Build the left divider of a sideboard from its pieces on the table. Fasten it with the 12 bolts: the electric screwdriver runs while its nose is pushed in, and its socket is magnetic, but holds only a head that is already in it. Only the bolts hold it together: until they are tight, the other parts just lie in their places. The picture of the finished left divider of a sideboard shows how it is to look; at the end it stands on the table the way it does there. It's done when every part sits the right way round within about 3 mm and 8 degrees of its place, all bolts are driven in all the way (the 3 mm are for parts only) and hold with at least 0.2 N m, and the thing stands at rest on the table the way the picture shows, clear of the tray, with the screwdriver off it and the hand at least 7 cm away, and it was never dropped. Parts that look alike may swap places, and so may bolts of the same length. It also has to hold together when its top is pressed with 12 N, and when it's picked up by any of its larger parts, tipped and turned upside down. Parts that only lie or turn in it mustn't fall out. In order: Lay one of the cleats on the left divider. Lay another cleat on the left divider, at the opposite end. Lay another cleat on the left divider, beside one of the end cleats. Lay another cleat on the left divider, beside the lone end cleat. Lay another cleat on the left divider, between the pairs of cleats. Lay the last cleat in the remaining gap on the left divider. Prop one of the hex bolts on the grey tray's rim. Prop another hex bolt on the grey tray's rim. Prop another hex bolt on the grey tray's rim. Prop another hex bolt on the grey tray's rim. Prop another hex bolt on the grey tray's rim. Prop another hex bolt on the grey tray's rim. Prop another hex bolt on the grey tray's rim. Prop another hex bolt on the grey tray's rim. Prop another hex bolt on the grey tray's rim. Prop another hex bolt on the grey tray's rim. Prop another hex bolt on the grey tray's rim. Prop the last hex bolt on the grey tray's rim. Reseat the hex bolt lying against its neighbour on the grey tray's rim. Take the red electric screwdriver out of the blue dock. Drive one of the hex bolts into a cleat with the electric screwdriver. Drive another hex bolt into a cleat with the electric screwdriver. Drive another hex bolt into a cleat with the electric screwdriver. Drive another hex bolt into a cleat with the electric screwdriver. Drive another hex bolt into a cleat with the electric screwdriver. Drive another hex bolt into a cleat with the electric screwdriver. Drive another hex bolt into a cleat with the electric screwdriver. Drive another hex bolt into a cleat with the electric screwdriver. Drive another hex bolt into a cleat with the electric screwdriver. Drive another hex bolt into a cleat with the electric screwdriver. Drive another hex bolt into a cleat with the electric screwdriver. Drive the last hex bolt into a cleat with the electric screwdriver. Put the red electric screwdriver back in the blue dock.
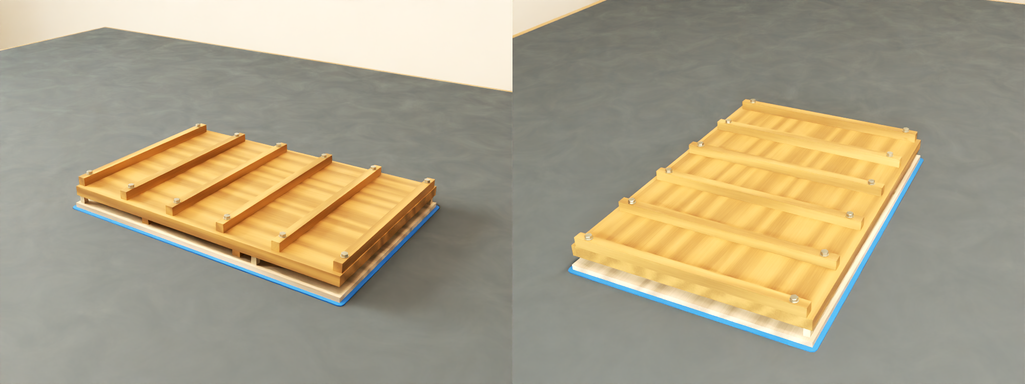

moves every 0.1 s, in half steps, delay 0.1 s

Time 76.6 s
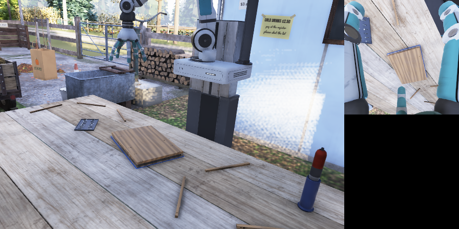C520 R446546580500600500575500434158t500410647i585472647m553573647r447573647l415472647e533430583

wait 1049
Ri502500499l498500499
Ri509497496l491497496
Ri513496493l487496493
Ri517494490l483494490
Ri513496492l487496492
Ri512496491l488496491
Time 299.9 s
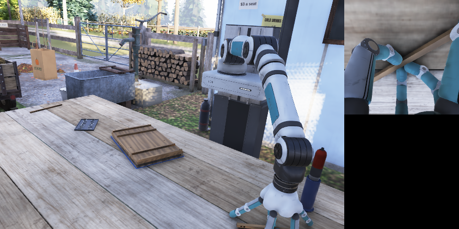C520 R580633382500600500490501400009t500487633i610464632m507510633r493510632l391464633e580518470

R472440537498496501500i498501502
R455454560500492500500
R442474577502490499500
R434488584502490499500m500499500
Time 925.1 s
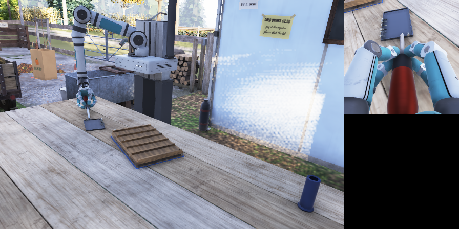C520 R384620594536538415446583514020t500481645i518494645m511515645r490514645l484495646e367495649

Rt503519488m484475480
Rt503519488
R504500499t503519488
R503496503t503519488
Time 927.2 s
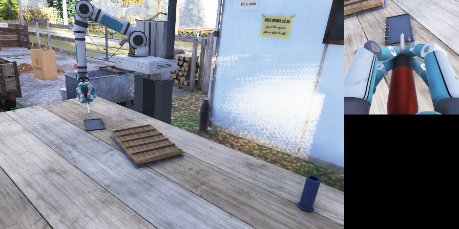C520 R383613597536539415446583514020t500481645i518495646m511515645r490514645l484495646e370487652

Rt503519488
Rt503519488
Rt503519488
Rt503519488
Rt503519488
R504480492501494502500t503519488
R508454480502484506500t503519488
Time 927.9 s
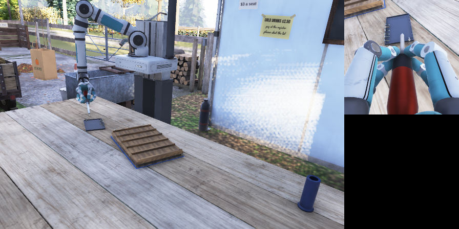C520 R383613597536539415446583514020t500481645i518495646m511515645r490514645l484495646e370487652

R519450456504466507500t503519488
R532464428509450508500t503519488
R543474409511442509500t503519488
R550474405510442511500t503519488
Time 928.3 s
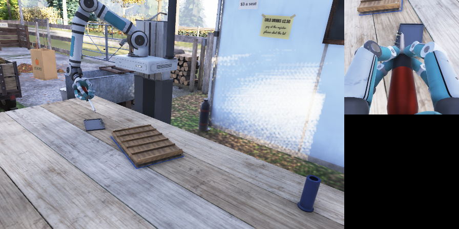C520 R387604587553544428440580504020t500481645i518495646m511515645r490514645l484495646e379479643

R558474409511446515500t503519488
R563474411510450518500t503519488
R567474412508452518500t503519488
R571474412508454518500t503519488
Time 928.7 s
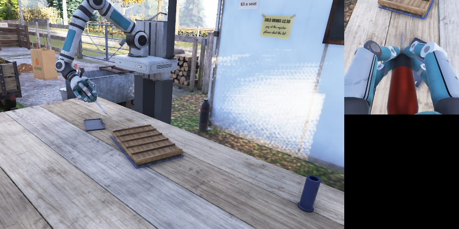C520 R400600567572556459434573484020t500481645i518495646m511515645r490514645l484495646e392476625

R575476415507458521500t503519488
R578476418508462523500t503519488
R580476424506464523500t503519488
R582478430504466524500t503519488
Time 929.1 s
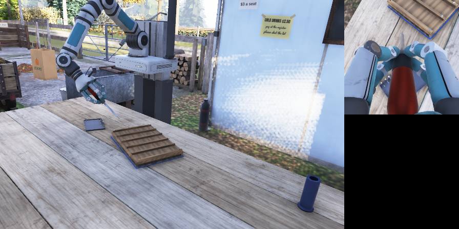C520 R419595546570571491431563464020t500481645i518495646m511515645r490514645l484495646e408475612

R586480437501468523500t503519488
R591480439500470523500t503519488
R594480442500472525500t503519488
R597480444498474526500t503519488
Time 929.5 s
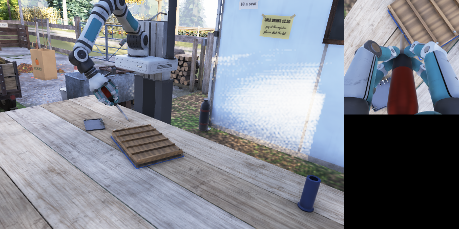C520 R438592532556583508432551448020t500481645i518495646m511515645r490514645l484495646e424475604

R596478448496476527500t503519488
R598478454494478525500t503519488
R600480458494480525500t503519488
R599482462492482526500t503519488
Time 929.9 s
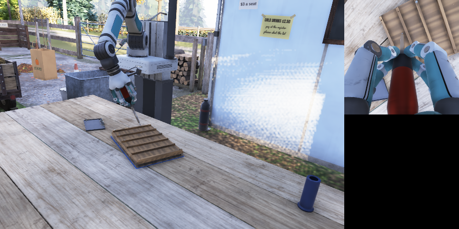C520 R460588521536592515434536435020t500481645i518495646m511515645r490514645l484495646e440477600

R600484466490484527500t503519488
R604486469488486525500t503519488
R608488470485486524500t503519488
R610486471482488523500t503519488
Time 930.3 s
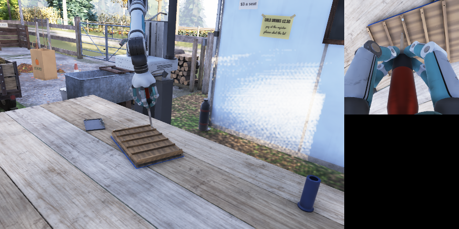C520 R482586513515598511437518425020t500481645i518495646m511515645r490514645l484495646e456480598

R593494477486490520500t503519488
R563506485489494512500t503519488
R533512491494498506500t503519489
R516506497497498503500t503519489
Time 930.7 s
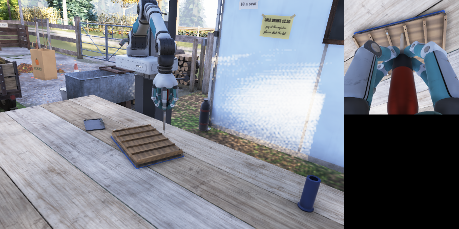C520 R499587507502600502440503420020t500481645i519495646m511515645r490514645l484495646e469485597

R509502501t503519488
Rt503519488m485476481l522507485
R501498502t503518489i472513478m486477483r517478480
Rt503518489m486477482
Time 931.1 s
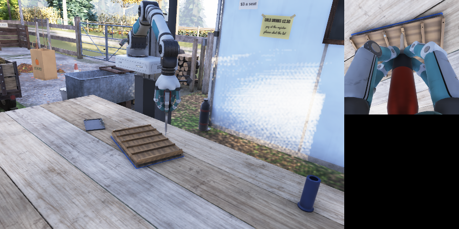C520 R501588507501600502441502419020t500481645i518495646m511515645r490514645l484495646e471487597

Rt503518489m486476481l521507486
Rt503518489
Rt503518489
Rt503518489m486476482
Rt503518489r517478481
Rt503518489
Rt503518489
Rt503518489
Rt503518489
Rt503518489
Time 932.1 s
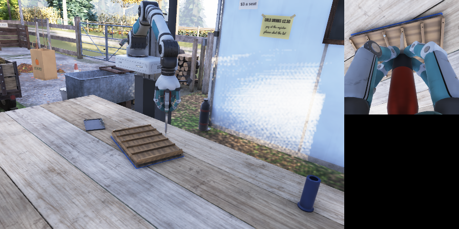C520 R501588507501600502441502419020t500481645i519494646m511515645r490514645l484495646e471487596

Rt503518489m486477482
Rt503518489
Rt503517489
R501498502t503517490m486476482
R501504502t503518489
R501508502t503518489m485476481
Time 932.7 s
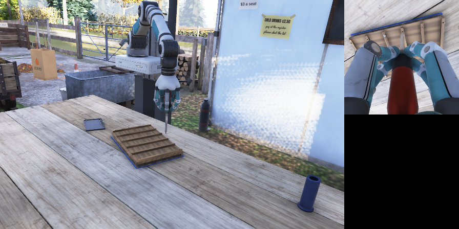C520 R501588507501600502441502419020t500481645i519494646m511515645r490514645l484495646e471488596

R501510502t503518489
R501510502t503518489m486476482
R501510502t503518489
R501506504t503518489
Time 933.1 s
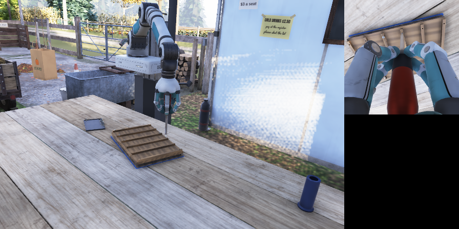C520 R501591506501600502441502419020t500481645i518495646m511515645r490514645l484495646e471489595

Rt503518489
Rt503518489
Rt503518489
R499496503t503518489
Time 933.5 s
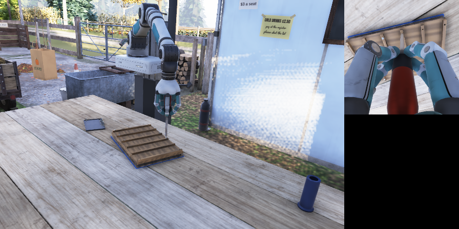C520 R501593506501600502441502419020t500481645i518495646m511515645r490514645l484495646e471490595

Rt503518489
R499498503t503518489
R499502503t503518489
R499506503t503518489
R499506504t503518489
R501506504t503518489
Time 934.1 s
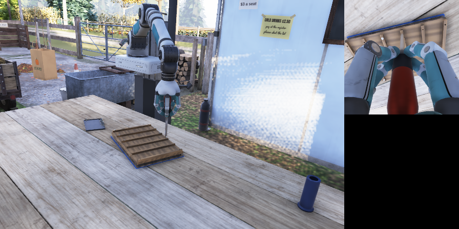C520 R501594506501600502441502419020t500481645i519495646m511515645r490514645l484495646e471491595

R501506504t503518489
R501508504t503518489
Rt503518489
R499506503t503518489
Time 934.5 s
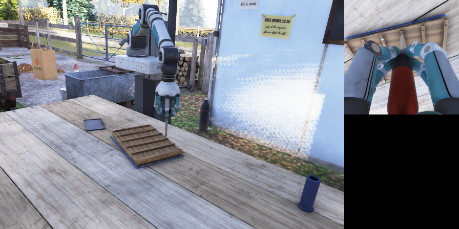C520 R501595506501600502441502419020t500481645i518495645m511515645r490514645l484495646e472491595

Rt503518489m486476481
Rt503518489
Rt503518489
Rt503518489
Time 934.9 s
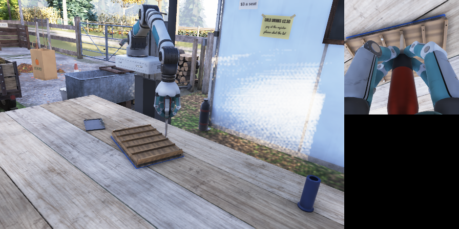C520 R501595506501600502441502419020t500481645i518495645m511515645r490514645l484495646e472492594

R499506504t503518489
Rt503518489
R499506504t503518489m486476482
Rt503518489
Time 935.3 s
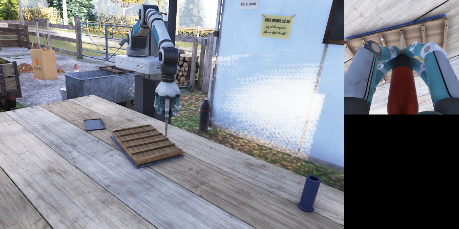C520 R501595506501600502441502419020t500481645i518495645m511515645r490514645l484495646e472492595

Rt503518489
R499506503t503518489
R499508503t503518489
Rt503518489
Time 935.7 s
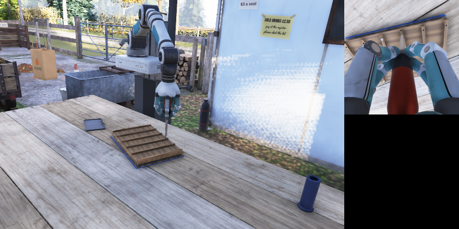C520 R501595506501600502441502419020t500481645i518494645m511515645r490514645l484495646e472492594

Rt503518489
Rt503518489
R499508504t503518489
Rt503518489
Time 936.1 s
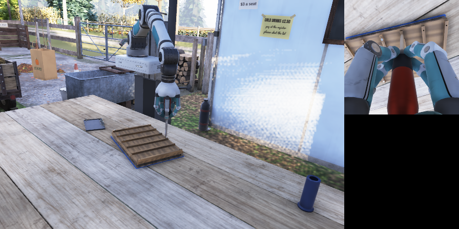C520 R501595506501600502441502419020t500481645i518494645m511515645r490514645l484495646e472492594

Rt503518489
Rt503518489
Rt503518489
R499508504t503518489
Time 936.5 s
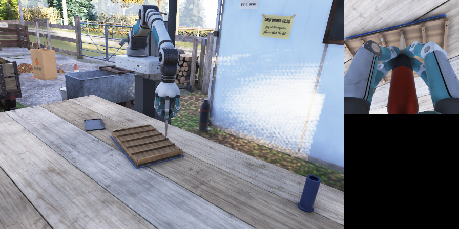C520 R501596506501600502441502419020t500481645i518494645m511515645r490514645l484495646e472492594

Rt503518489
Rt503518489l521508486
R499508504t503518489
R499510504t503518489
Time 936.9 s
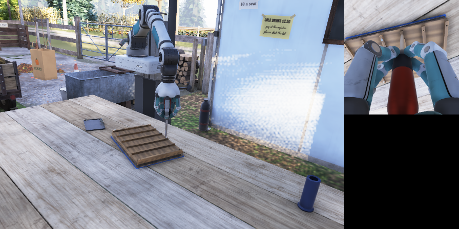C520 R501596506501600502441502419020t500481645i518494645m511515645r490514645l484495646e472492594

Rt503518489
Rt503518489
Rt503518489
R499510504t503518489
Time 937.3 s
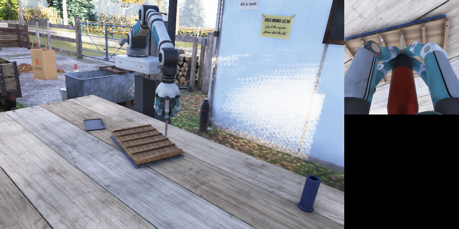C520 R501596506501600502441502419020t500481645i518494645m511515645r490514645l484495646e472492594

Rt503518489
Rt503518489
R499510504t503518489
Rt503518489
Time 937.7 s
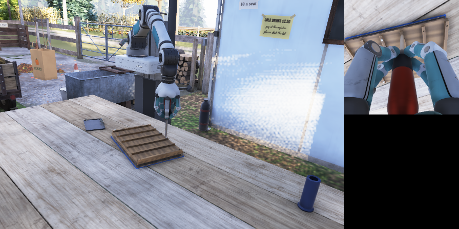C520 R501596506501600501441502419020t500481645i518495645m511515645r490514645l484495646e472492594

R499510504t503518489
Rt503518489r518479480
Rt503518489
Rt503518489
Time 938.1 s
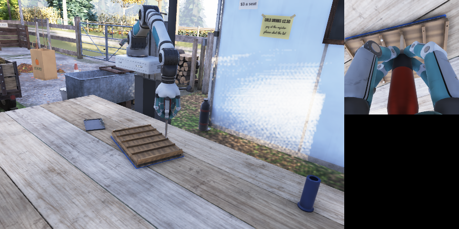C520 R501596506501600501441502419020t500481645i518494645m511515645r490514645l484495646e472492594

Rt503518489l521507486
Rt503518489m486477482
Rt503518489
Rt503518489
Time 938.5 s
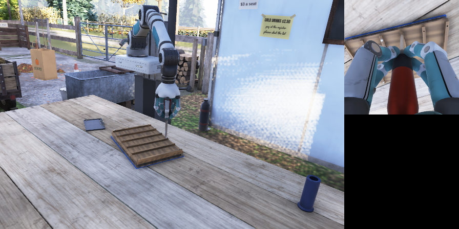C520 R501596506501600502441502419020t500481645i518494645m511515645r490514645l484495646e472492594

Rt503518489m485476481
Rt503518489
Rt503518489m485476482
Rt503518489m486477482
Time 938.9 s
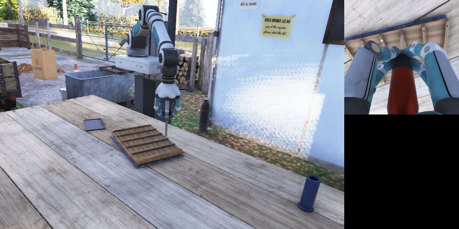C520 R501596506501600502441502419020t500481645i518494645m511515645r490514645l484495646e472492594

Rt503518489
Rt503518489
Rt503518489m485476481
Rt503518489
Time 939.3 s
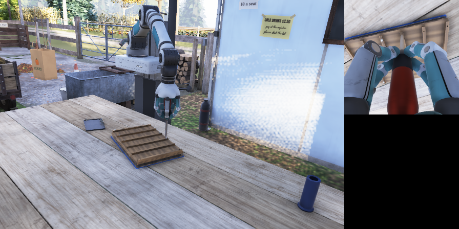C520 R501597506501600502441502419020t500481645i518494645m511515645r490514645l484495646e472492594

Rt503518489m485476482
R499508503500500500500t503518489m484479482r515477480l522504486
R499508503t503518489i473519477m480480482r512475481l523499487
Rt503518489i475521478m478483483r509473481l524495487
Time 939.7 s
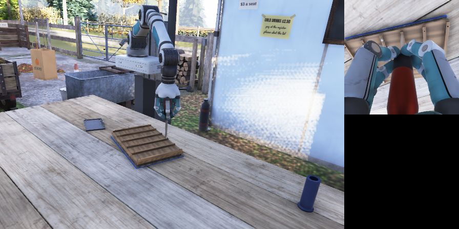C520 R501597507500600502442502419021t500482645i516489645m516510645r496517645l483501645e472493594

Rt503518489i475520478m480482483l524497486
Rt503518489
Rt503518489i474519477
Rt503518489i473519476
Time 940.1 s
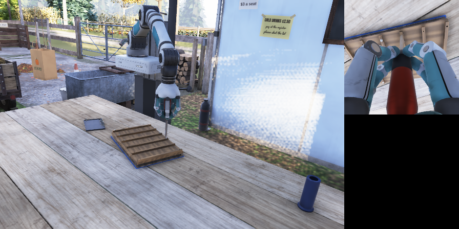C520 R502597506501600501441502419020t500481646i518493645m512513645r491515645l482496646e472492594

Rt503518489m482480482l525500485
Rt503519489
Rt503519489
Rt503519489i473518477
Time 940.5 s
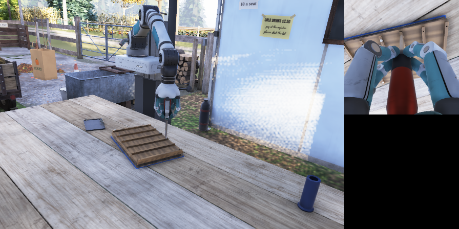C520 R502597506501600501441502419020t500481646i518494645m511514645r490514645l482495646e472492594

Rt503518488i474518477
Rt503518489i474518478
Rt503518489m484480483
Rt503519488i473518476m483479482
